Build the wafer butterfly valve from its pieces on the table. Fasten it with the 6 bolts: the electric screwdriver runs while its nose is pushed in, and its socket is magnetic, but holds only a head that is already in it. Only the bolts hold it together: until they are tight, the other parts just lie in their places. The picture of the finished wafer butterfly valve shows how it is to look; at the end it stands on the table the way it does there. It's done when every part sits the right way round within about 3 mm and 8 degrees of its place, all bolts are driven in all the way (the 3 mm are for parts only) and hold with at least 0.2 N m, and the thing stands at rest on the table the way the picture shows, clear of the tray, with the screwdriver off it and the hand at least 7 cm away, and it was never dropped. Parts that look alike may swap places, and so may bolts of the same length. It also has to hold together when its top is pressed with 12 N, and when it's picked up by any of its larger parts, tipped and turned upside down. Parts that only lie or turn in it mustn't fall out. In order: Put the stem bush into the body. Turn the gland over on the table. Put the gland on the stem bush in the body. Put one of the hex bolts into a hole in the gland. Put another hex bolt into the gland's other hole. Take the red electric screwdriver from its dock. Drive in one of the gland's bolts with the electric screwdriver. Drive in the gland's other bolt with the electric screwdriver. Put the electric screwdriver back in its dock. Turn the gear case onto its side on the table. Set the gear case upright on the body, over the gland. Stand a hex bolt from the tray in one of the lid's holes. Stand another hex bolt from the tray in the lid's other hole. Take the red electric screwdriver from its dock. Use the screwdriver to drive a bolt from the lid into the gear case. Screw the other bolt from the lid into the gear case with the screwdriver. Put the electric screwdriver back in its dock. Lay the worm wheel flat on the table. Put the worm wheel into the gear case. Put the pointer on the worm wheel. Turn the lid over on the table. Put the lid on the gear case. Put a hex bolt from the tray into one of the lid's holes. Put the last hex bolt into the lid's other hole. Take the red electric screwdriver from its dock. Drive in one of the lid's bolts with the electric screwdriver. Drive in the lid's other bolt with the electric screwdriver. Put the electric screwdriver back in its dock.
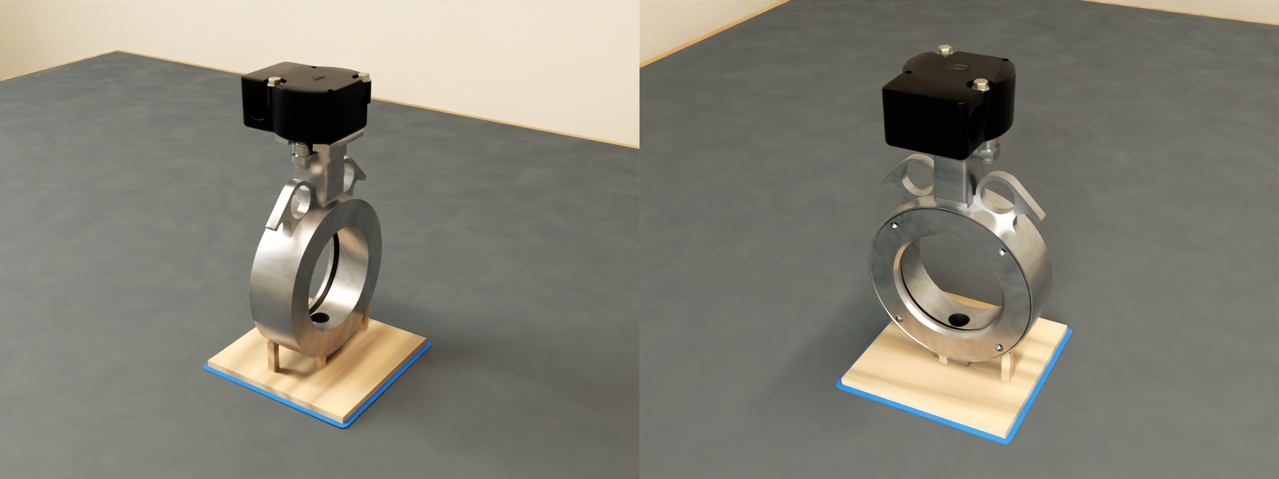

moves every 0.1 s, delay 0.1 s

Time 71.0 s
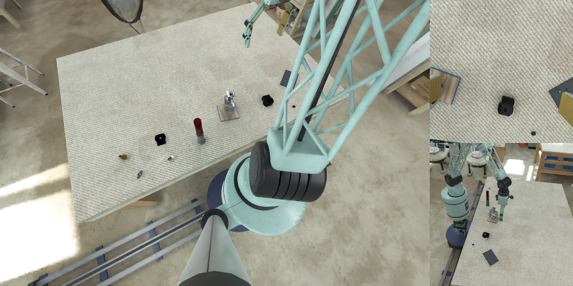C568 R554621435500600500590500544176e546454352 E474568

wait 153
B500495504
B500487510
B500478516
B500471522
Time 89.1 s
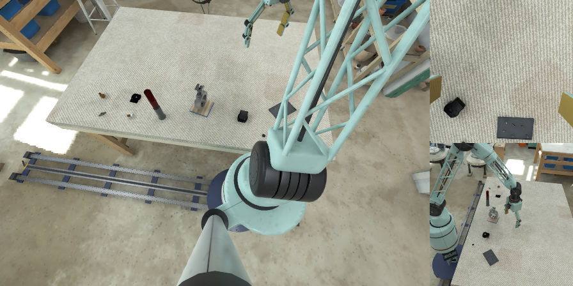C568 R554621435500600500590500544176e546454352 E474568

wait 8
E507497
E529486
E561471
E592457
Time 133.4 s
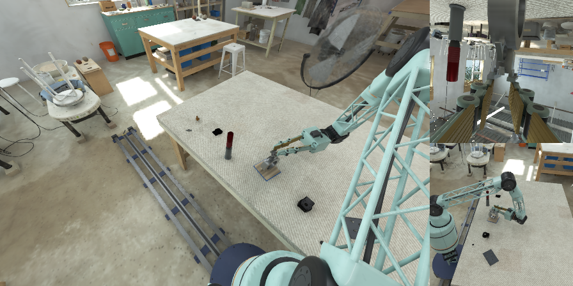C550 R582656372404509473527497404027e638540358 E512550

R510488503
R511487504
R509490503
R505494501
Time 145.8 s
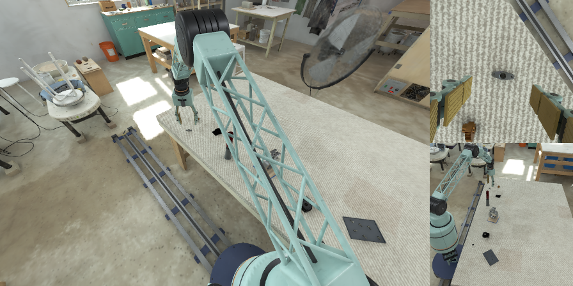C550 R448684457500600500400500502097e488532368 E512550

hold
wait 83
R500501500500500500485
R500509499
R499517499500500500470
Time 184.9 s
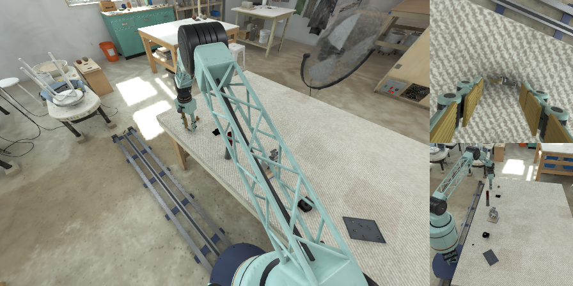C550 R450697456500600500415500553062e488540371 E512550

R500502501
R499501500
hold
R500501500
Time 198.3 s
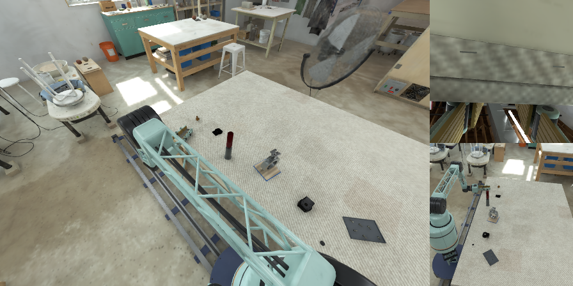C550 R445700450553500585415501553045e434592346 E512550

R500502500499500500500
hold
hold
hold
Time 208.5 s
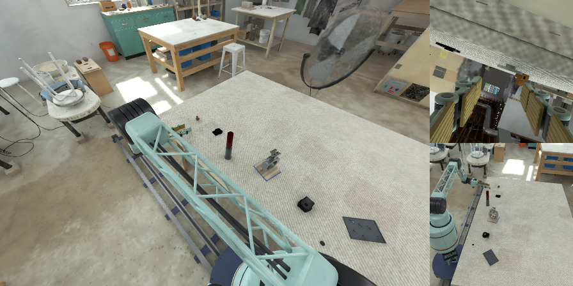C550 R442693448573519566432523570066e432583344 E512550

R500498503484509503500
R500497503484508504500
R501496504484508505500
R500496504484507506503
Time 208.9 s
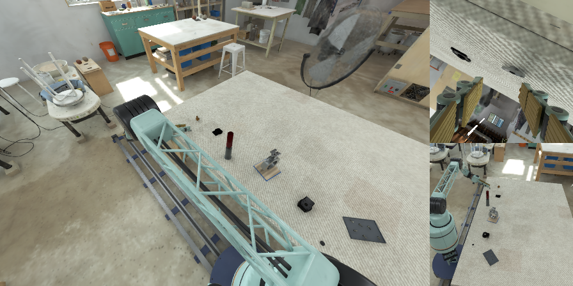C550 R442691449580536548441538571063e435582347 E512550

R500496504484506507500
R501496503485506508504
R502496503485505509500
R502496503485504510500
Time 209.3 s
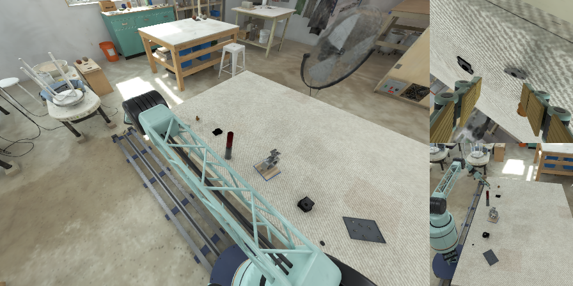C550 R442690450579553529443549566067e441581352 E512550

R503496504486503512500
R503496504486503513500
R503495503487502514505
R502497503488501515503
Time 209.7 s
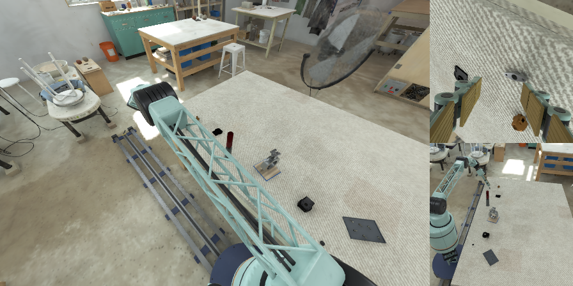C550 R442688452570570513437552557072e448576358 E512550

R503496502489500516500
R504497503490500518500
R505496502491499518500
R505496502493498519500
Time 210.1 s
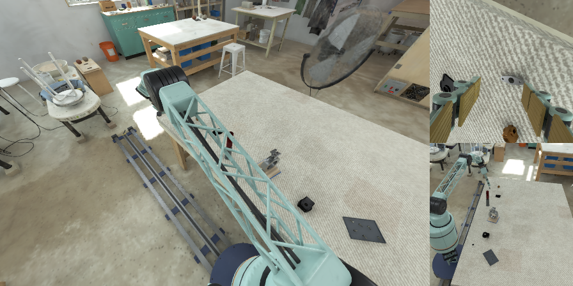C550 R444687453552585501425545549070e459566363 E512550

R505497501495498520500
R507496501496498520500
R506496501497497520506
R506497501499496520503
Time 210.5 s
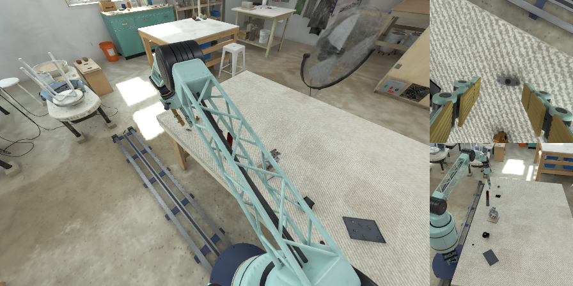C550 R446686454528596497414527543070e472549367 E512550

R506497500501496520500
R506498500502496518500
R505502501501498512500
R503506501500500506500
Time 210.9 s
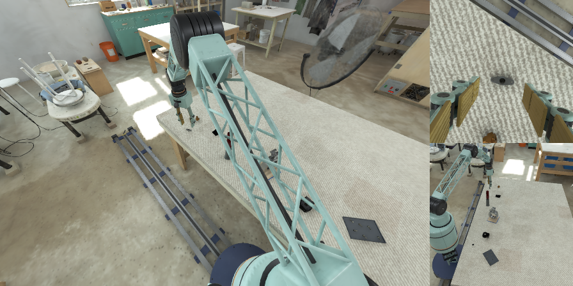C550 R447685454504600500407503537073e485534367 E512550

R501506500500500503500
hold
R501500499
hold
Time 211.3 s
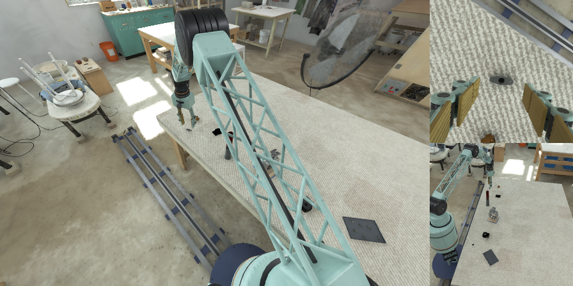C550 R448686455500600500407500536073e488532368 E512550

hold
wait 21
R500501500500500500494
R500507499
R500514498500500500489
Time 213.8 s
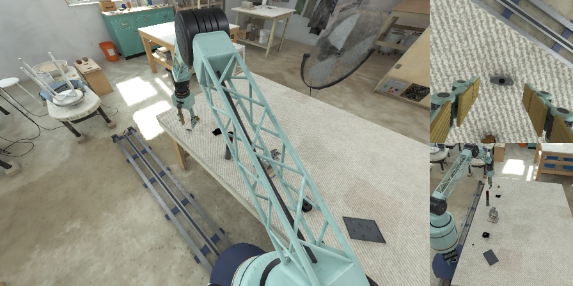C550 R448687454500600500407500537073e488532368 E512550

R499517498
R499515499
R499511499
R500508499
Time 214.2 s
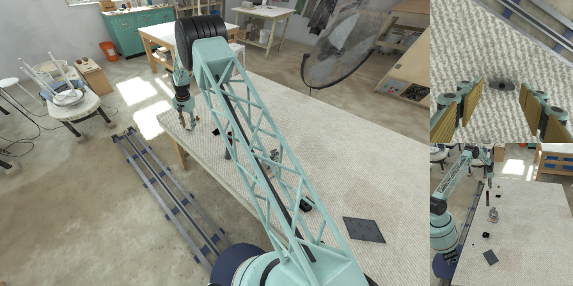C550 R448693454500600500407500537062e487536369 E512550

R500506500
R500505500
R500504500
R500503500
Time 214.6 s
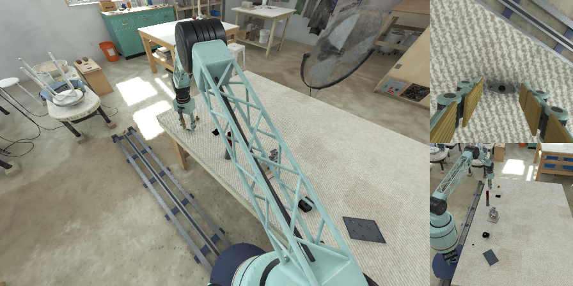C550 R448696454500600500407500537062e487538370 E512550

R500503500
hold
R500502500
hold
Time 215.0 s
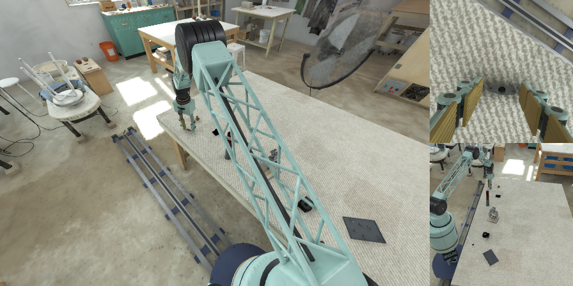C550 R448697453500600500407500537062e487538370 E512550

R499502500
hold
hold
hold
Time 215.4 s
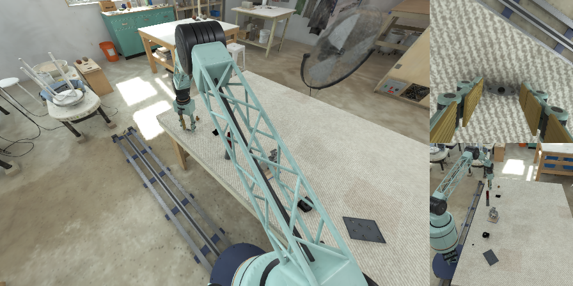C550 R448698454500600500407500537062e487539370 E512550

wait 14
R500500500500500500478
hold
hold
hold
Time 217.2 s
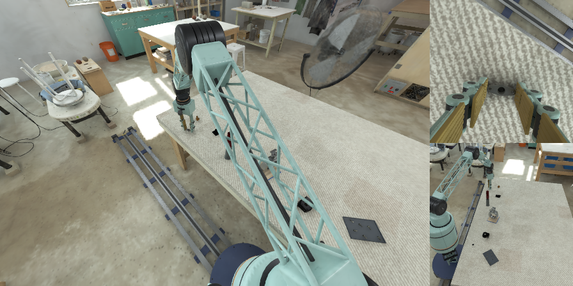C550 R448698454500600500407500537046e487539370 E512550

hold
hold
R500500500500500500490
hold
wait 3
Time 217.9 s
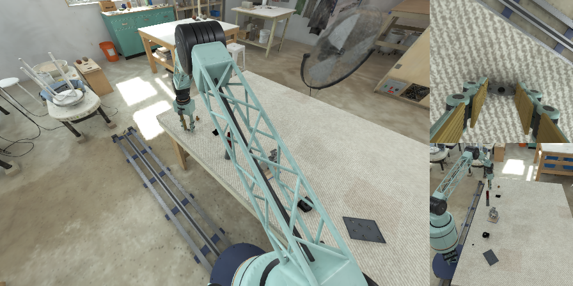C550 R448698454500600500407500537046e486539370 E512550

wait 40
R500498500
R500490500
R500479500500501500500
R500466500500502500500
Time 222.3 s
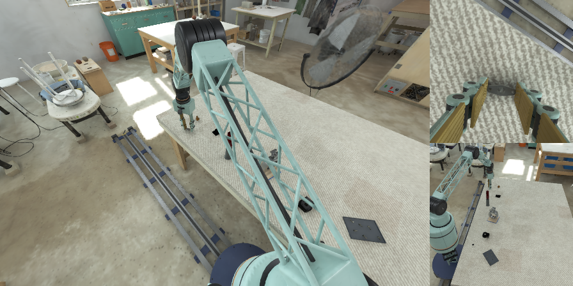C550 R448695453499600500407499537046e487538370 E512550

R500457501499504499500
R500450501499509499500
R501450501499512500500
R506454498499514500500
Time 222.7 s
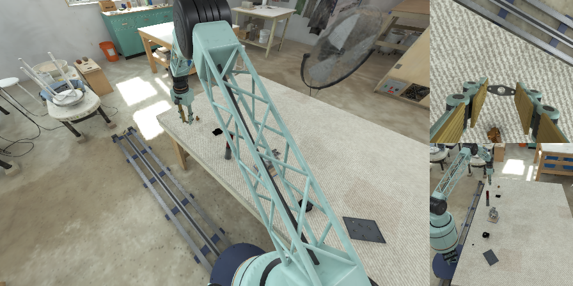C550 R448676454500600501411499546046e489526365 E512550

R512460495498515500500
R519467494498516499500
R527472494499516499500
R534479492499517500500
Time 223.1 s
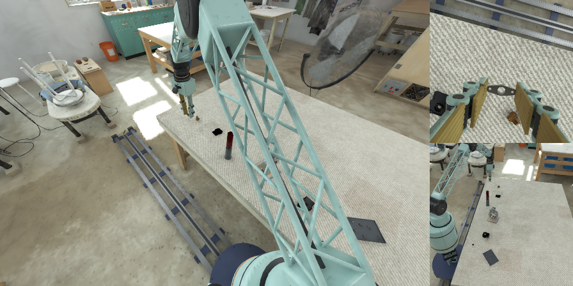C550 R452660452499600501422499563046e494514360 E512550

R539483489499517500500
R543486488499518499500
R544487487498518499500
R544488487498518499500
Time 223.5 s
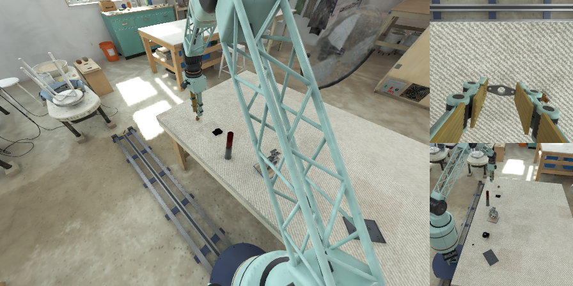C550 R471652447499600502445498583046e504501355 E512550

R544488487498518499500
R544488488499518499500
R544489488499518499500
R544491485498518499500
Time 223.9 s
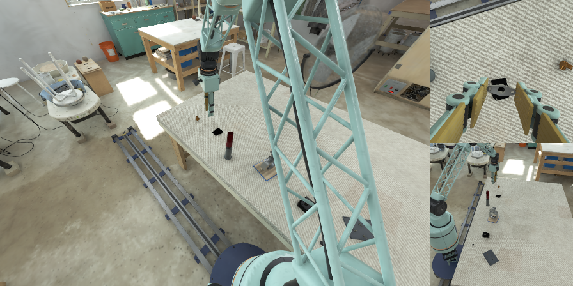C550 R491646441498600502470498595046e516492350 E512550

R544493483498518498500
R542495479499519498500
R541498475499519499500
R539499472499518499500
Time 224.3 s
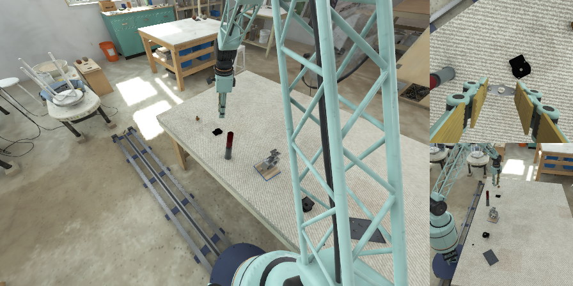C550 R509644433499600501499499600046e527483345 E512550

R537500470498518499500
R535501468498518498500
R534502468498518499500
R533503469499518499500
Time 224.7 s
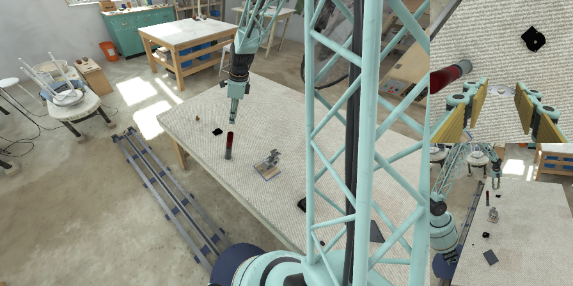C550 R525644419499600501526499596046e536475338 E512550

R534502469499518499500
R534502468498518499500
R534502468498518499500
R534503467498518499500
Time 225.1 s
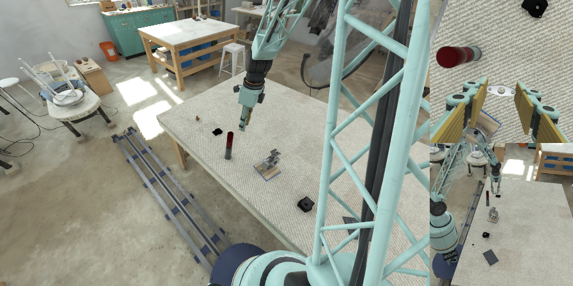C550 R540645405499600502552499585046e544469331 E512550

R534503466498518499500
R534504467499518499500
R535504467499518499500
R538503466498516499500
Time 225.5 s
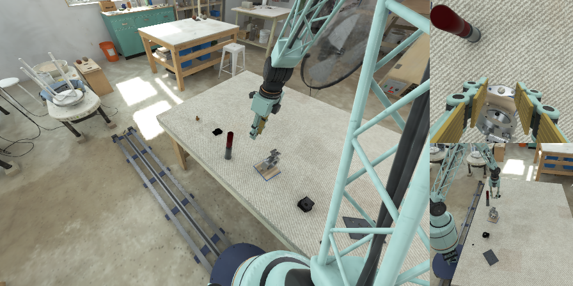C550 R555647390499600502574500567046e553465325 E512550

R539503465498514499500
R536503468498511498500
R531504471499507498500
R524507477
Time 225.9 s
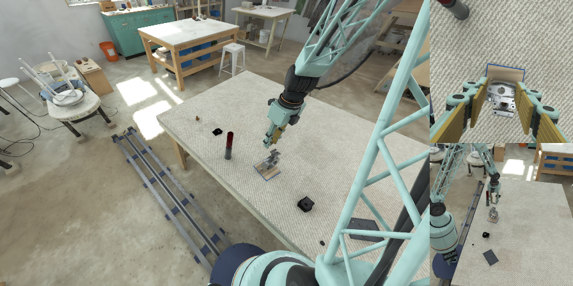C550 R571648376499600502586500552046e563461319 E512550

R518509483
R509510491498500498500
R503510498
R500506500
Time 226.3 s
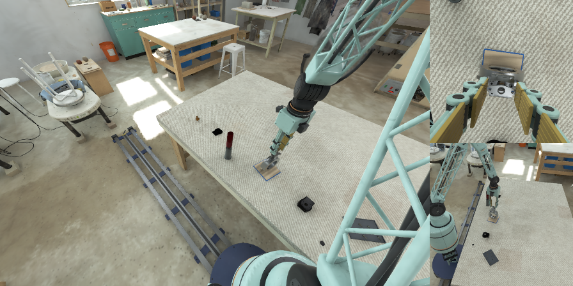C550 R578652370500600501587500550046e568461318 E512550

hold
hold
hold
hold
hold
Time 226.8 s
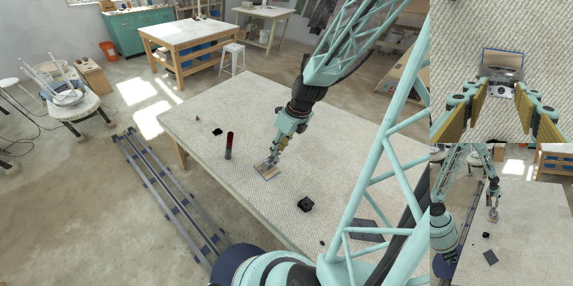C550 R578653370501600500586499550046e567462319 E512550

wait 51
R500501500
R500503500
R500503500
R500502500
hold
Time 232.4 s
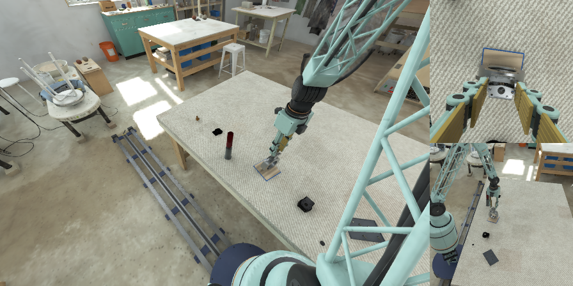C550 R578654370500600500586499550046e568463320 E512550

R500501500
R500501500
hold
hold
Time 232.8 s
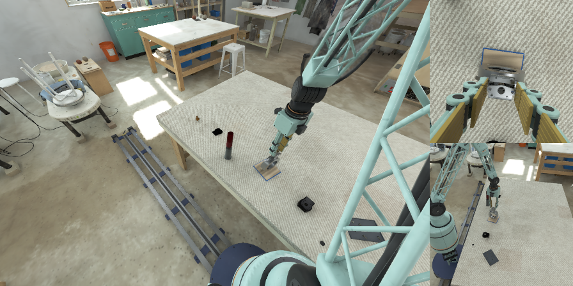C550 R578654370501600500586499550046e568463321 E512550

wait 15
R500501500
hold
R500502501
hold
R500502500
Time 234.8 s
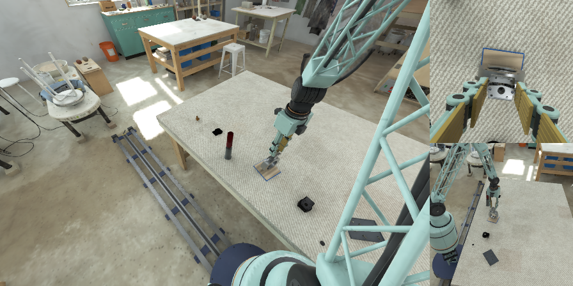C550 R578655370500600500586499550046e568463321 E512550

R500502499
hold
R500501500
R500501499
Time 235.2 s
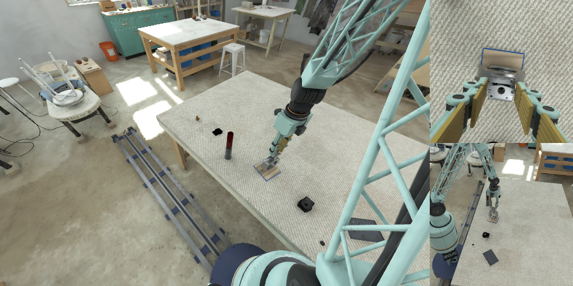C550 R578655370501600500586499550046e568464322 E512550

R500501500
R499501501
hold
hold
